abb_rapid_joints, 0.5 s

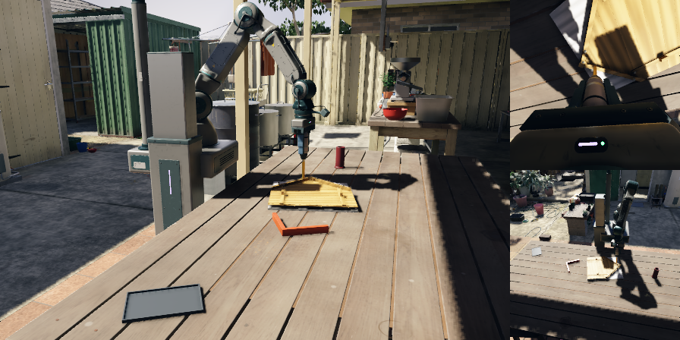R joints 68 28 -29 120 23 36 -8, 48 -429 142, 0 -1 -100, -97 25 -1, 32. Torso joints 516. Base. Camera -1405 -669 451, 93 28 -25, 28 -96 -1
MoveAbsJ [67.8,28.2,-28.8,120.2,23.3,36.2,-8.1], vmax, fine, tool0;
g_MoveTo 31.7;
Set_torso [515.8];
Set_base [0.0,0.0,0.0];

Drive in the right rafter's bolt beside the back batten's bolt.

MoveAbsJ [72.9,26.0,-25.8,122.5,27.2,34.2,-14.4], vmax, fine, tool0;
g_MoveTo 22.2;
